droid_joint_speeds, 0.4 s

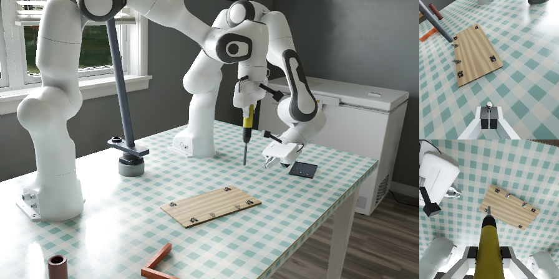R joints 31 10 21 110 -4 60 44, 439 102 307, 1 1 -100, 17 -99 0, 29. L joints -15 22 16 136 48 61 6, 461 235 89, -34 -72 -60, -76 59 -27, 2. Camera 1085 -1031 635, -55 78 -31, 81 59 5

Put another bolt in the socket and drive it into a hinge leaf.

[0.00, 0.00, 0.00, 0.00, 0.00, 0.00, 0.00, 1.00, 0.05, 0.21, 0.12, -0.12, 0.31, 0.29, 0.41, 1.00]
